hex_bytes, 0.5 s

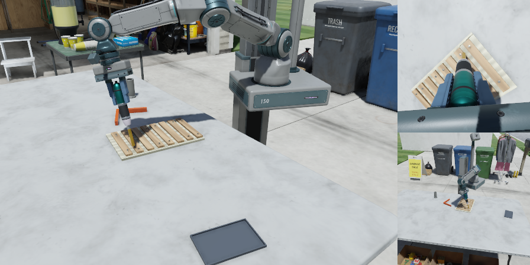R -253 376 993, 20 96 -19, -96 23 13, 30. Base. Camera 556, 0 44 90, 100 0 0

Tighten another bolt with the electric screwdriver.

9B56C182D57066581FFFF800800800
